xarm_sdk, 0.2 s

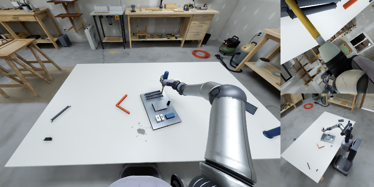R 707 -189 918, 100 2 -8, -4 99 -15, 0, tips 14 55 98, 18 60 104, 4 31 101, -10 43 100. Base. Head 0 50. Camera 129 -2 1406, 65 0 -76, 0 -100 0
arm.set_servo_cartesian([707.3, -189.2, 918.0, -117.0, 80.0, -115.4])
arm.set_gripper_position(0)
arm.move_thumb(14.0, 55.4, 98.2)
arm.move_index(17.8, 60.0, 104.4)
arm.move_middle(4.2, 30.8, 100.9)
arm.move_ring(-10.3, 42.7, 99.7)
base.move(0.0, 0.0, 0.0)
head.move(-0.1, 49.6)

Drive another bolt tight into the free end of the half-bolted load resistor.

arm.set_servo_cartesian([707.2, -190.2, 916.9, -118.1, 79.9, -116.4])
arm.move_thumb(15.3, 65.8, 91.9)
arm.move_index(17.3, 52.4, 102.8)
arm.move_middle(4.2, 29.6, 100.6)
arm.move_ring(-10.2, 42.0, 99.4)
